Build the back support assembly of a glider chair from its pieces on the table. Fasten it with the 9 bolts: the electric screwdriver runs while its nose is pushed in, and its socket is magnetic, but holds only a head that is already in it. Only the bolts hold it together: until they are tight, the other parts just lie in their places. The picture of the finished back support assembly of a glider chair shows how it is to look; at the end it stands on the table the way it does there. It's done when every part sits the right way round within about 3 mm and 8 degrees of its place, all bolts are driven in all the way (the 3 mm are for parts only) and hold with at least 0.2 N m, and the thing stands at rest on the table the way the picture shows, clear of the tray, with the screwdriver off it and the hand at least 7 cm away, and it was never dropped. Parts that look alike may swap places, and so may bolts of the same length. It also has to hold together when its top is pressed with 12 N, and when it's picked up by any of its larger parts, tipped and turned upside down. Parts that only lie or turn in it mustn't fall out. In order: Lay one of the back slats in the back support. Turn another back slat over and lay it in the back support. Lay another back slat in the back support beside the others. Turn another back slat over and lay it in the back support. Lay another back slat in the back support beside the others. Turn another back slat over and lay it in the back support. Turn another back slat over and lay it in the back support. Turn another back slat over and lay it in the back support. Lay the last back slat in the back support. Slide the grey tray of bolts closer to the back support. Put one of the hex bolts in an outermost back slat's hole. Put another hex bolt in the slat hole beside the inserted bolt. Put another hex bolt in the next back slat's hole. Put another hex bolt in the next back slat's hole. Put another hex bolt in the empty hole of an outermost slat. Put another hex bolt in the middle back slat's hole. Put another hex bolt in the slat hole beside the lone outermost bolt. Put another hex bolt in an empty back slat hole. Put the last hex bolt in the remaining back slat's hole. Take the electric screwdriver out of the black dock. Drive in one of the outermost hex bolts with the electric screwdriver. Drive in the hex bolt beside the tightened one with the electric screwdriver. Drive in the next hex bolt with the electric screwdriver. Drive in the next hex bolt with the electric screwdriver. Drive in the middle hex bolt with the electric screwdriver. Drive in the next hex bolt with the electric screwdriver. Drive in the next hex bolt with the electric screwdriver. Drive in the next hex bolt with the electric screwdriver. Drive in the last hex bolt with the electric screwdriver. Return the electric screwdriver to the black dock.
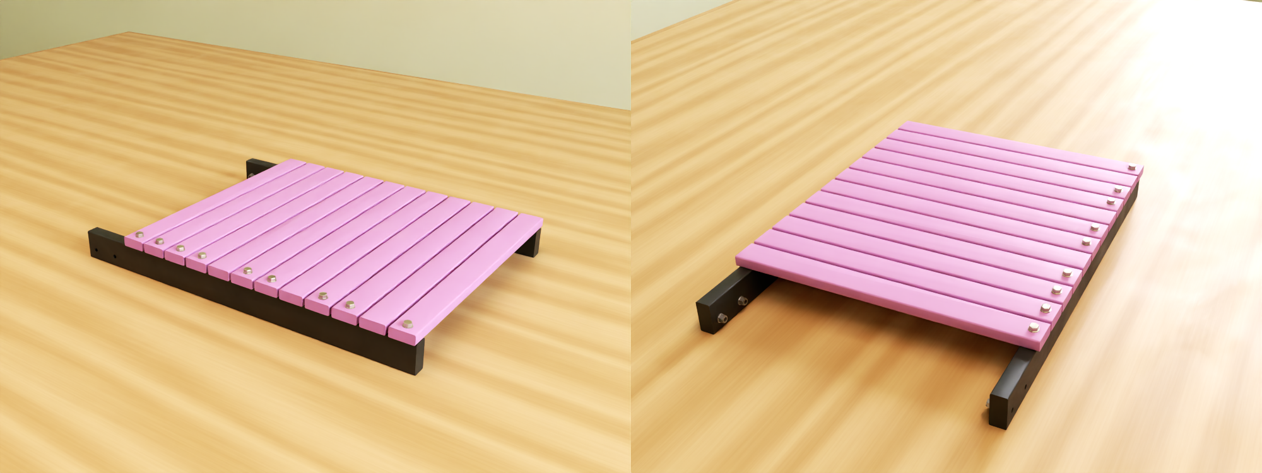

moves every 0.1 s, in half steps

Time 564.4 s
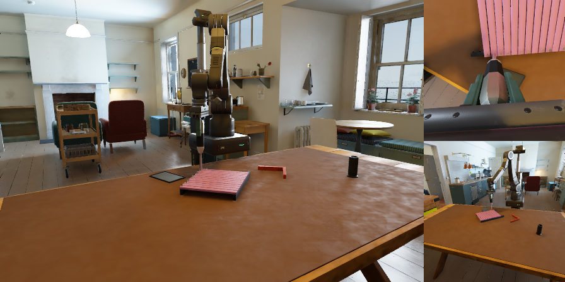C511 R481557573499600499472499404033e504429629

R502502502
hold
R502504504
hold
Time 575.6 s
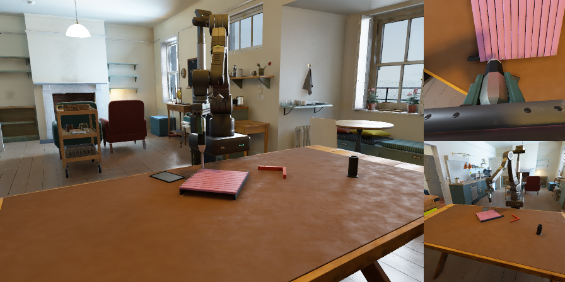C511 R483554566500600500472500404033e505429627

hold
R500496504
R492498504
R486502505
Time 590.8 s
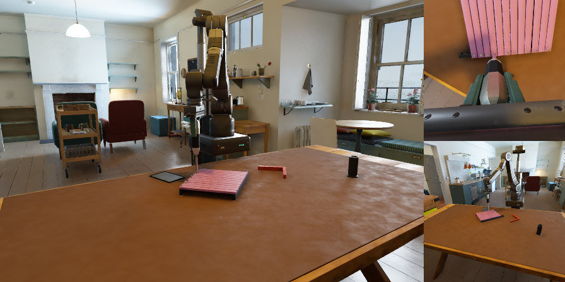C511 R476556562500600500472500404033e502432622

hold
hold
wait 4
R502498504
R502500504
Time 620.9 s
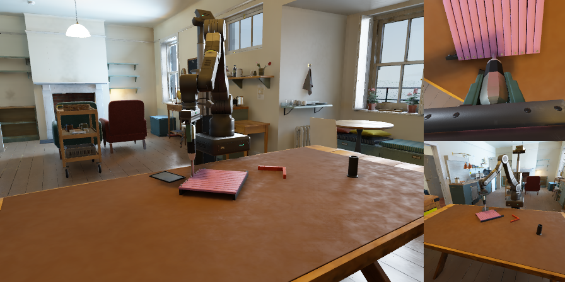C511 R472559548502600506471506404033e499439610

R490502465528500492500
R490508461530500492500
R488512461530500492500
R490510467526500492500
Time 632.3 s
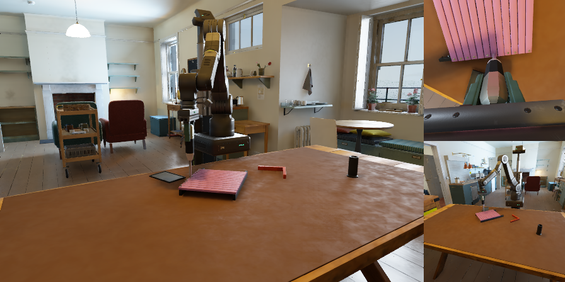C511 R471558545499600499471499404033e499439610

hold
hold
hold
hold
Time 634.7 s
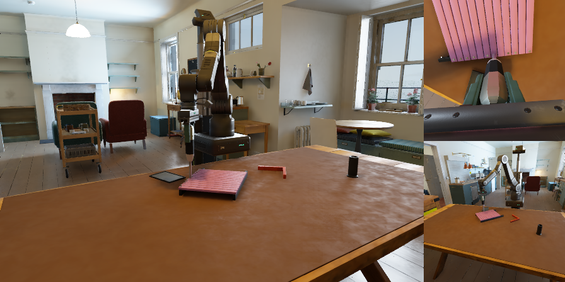C511 R471559545499600499471499404033e499439609

hold
hold
R500508502
hold
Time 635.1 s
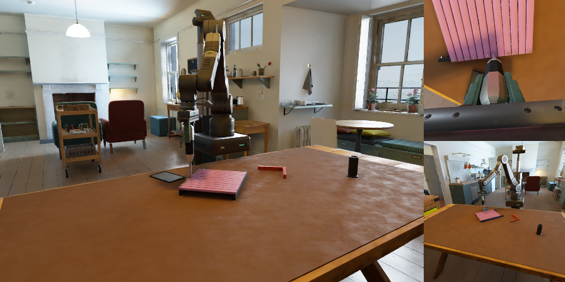C511 R471559545500600499471499404033e499439609

hold
hold
hold
hold
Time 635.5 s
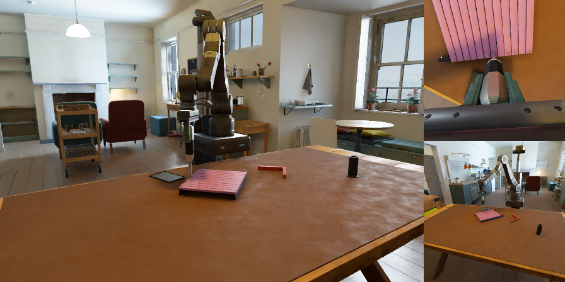C511 R471559545500600499471499404033e499439609

R502506504
hold
hold
hold
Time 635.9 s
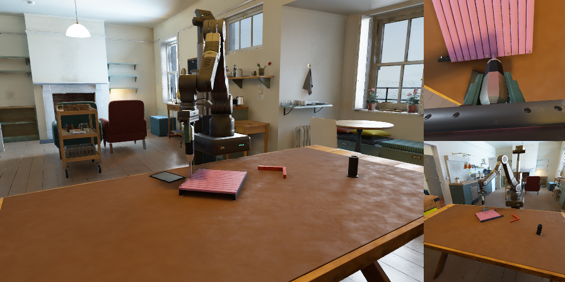C511 R471559545500600499471499404033e499439609

hold
hold
hold
hold
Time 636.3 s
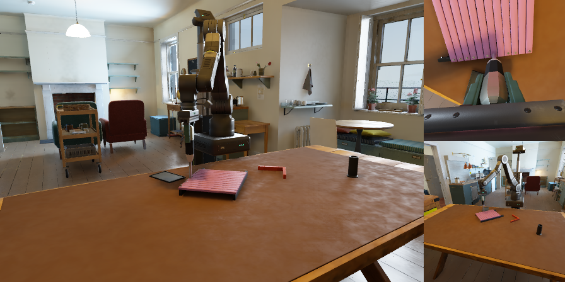C511 R471559545500600499471499404033e499439609

hold
hold
hold
hold
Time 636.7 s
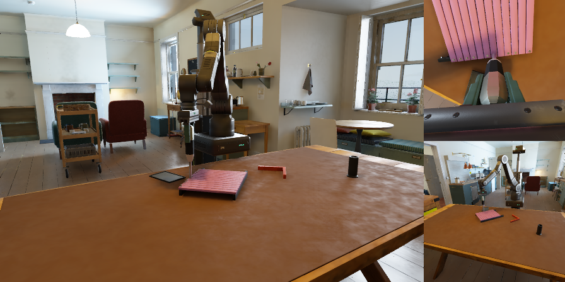C511 R471559545500600499471499404033e499439609

hold
hold
hold
R500502496506500498500
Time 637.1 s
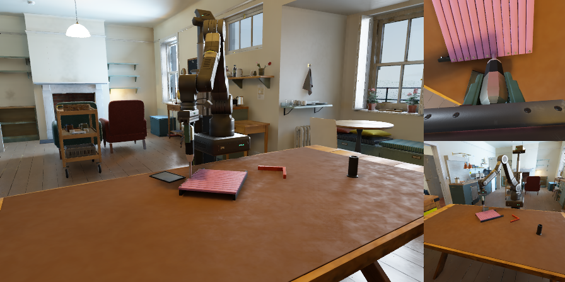C511 R471559545500600499471499404033e499439609

R495496482514500495500
R492498470524500495500
R492504460530500492500
R489508457532500492500
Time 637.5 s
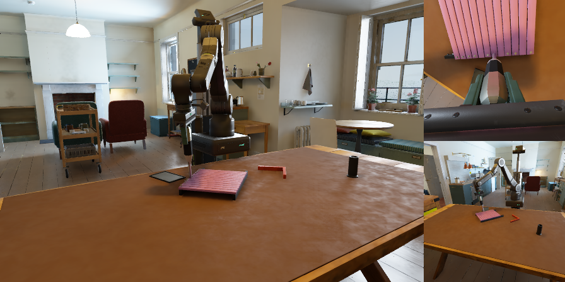C511 R469559537505598519472520406033e496447599

R487508459530500492500
R490506467522500493500
R493498480512500497500
R498488494502500500500
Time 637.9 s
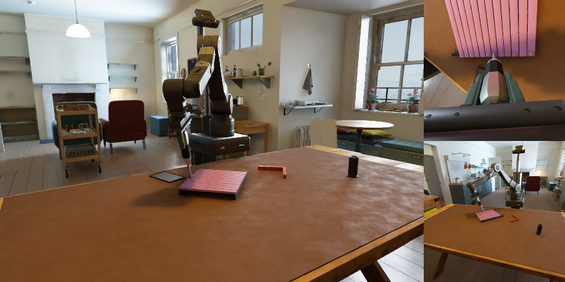C511 R467561531509594533473535410033e493460587

R500474504494500502500
R505470510492500502500
R505474510490500503500
R508484506486500503500
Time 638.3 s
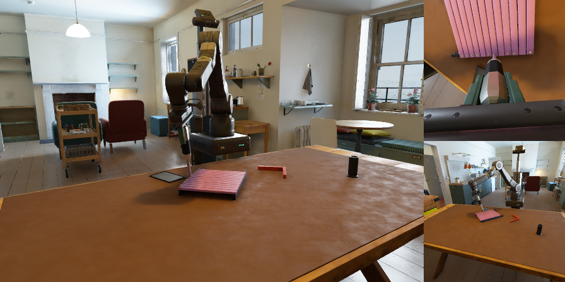C511 R468556532507596526472527408033e494455591

R510484501482500505500
R512484501480500505500
R512488503478500505500
R510490505476500507500
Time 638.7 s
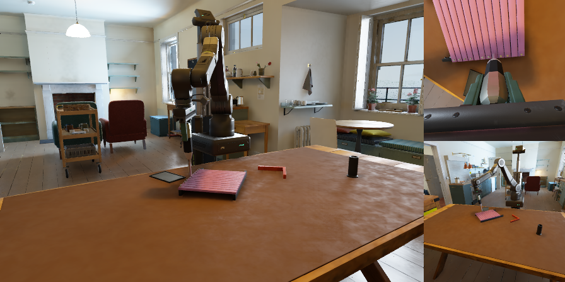C511 R470554532503599511471511405033e497448598

R511494509478500507500
R509496509482500505500
R506500506490500503500
R504500502496500500500
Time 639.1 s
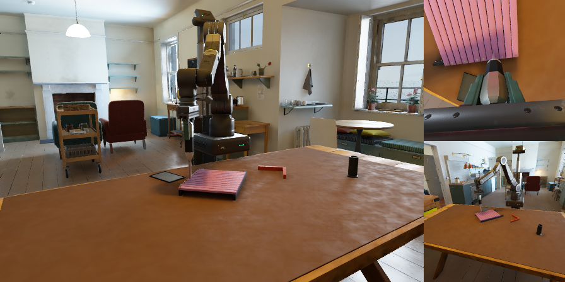C511 R472554533500600500471500404033e499443604

R502500502498500500500
hold
hold
R502494502
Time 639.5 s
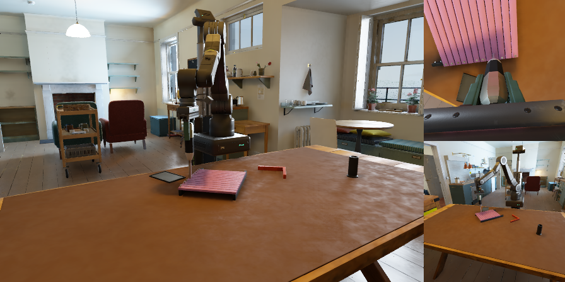C511 R472555533500600500471500404033e499443604

hold
hold
hold
hold
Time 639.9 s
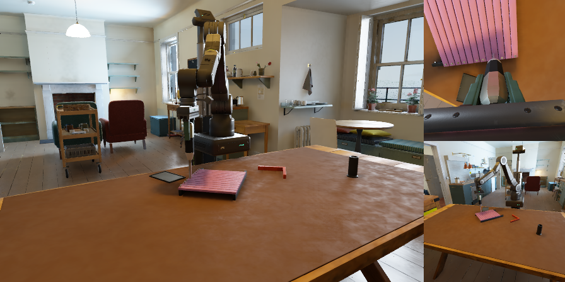C511 R472555533500600500471500404033e499443604

hold
hold
hold
hold
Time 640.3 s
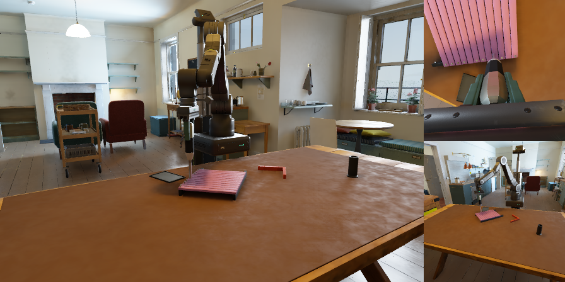C511 R472555533500600500471500404033e499443604

hold
hold
hold
R498496502
R492496502
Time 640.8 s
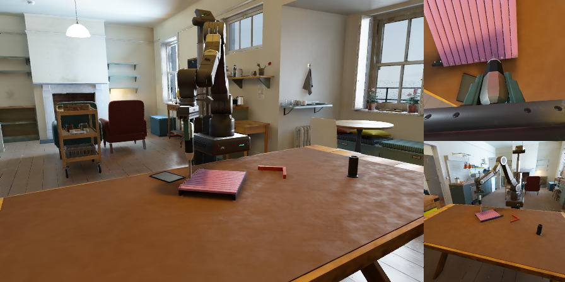C511 R471555533500600500471500404033e499443604

R486496503
R484498505
R486498505
R490498505
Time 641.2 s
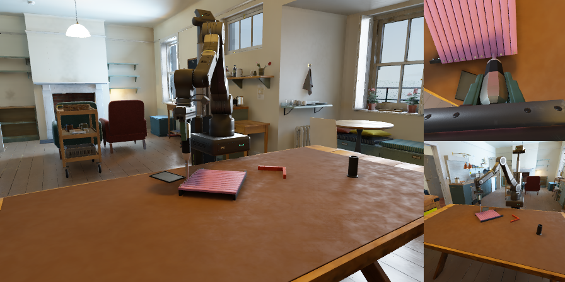C511 R468555533500600500471500404033e498443604

R496498504
R498498504
R500498504
hold
